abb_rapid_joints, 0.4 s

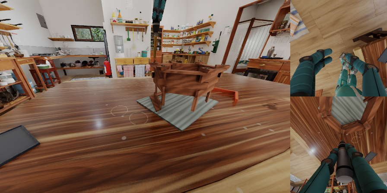R joints -34 121 75 81 -66 95 67, 481 -436 365, 19 9 -98, -63 78 -5, 18, tips 0 -8 154, 12 26 158, -12 29 158. L joints 55 105 -18 88 105 -105 133, 419 524 292, 0 0 -100, 55 -83 0, 33, tips 0 26 146, 12 -24 147, -12 -24 146. Torso joints 424. Base. Head -44 25. Camera 168 -64 230, 65 -63 -42, -69 -72 0
T_ROB_R: MoveAbsJ [-34.3,121.5,74.9,80.6,-66.4,95.1,67.3], vmax, fine, tool0;
T_ROB_R: g_MoveTo 17.9;
T_ROB_R: Set_thumb [0.0,-7.7,154.4];
T_ROB_R: Set_index [11.5,25.7,157.8];
T_ROB_R: Set_middle [-11.5,28.9,157.8];
T_ROB_L: MoveAbsJ [55.2,105.4,-18.5,88.4,104.7,-104.6,133.4], vmax, fine, tool0;
T_ROB_L: g_MoveTo 33.1;
T_ROB_L: Set_thumb [0.0,26.0,145.8];
T_ROB_L: Set_index [11.5,-24.4,147.1];
T_ROB_L: Set_middle [-11.5,-24.1,146.3];
Set_torso [424.1];
Set_base [0.0,0.0,0.0];
Set_head [-43.9,24.9];

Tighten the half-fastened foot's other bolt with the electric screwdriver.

T_ROB_R: MoveAbsJ [-34.4,121.7,74.7,79.8,-66.4,95.1,66.6], vmax, fine, tool0;
T_ROB_R: g_MoveTo 2.9;
T_ROB_R: Set_thumb [3.0,58.4,104.4];
T_ROB_R: Set_index [8.5,-26.3,138.8];
T_ROB_R: Set_middle [-14.5,-28.0,137.7];
T_ROB_L: MoveAbsJ [55.2,105.3,-18.5,88.4,104.7,-104.5,133.3], vmax, fine, tool0;
T_ROB_L: Set_thumb [0.0,25.9,145.9];
T_ROB_L: Set_index [11.5,-24.5,147.0];
T_ROB_L: Set_middle [-11.5,-24.0,146.3];
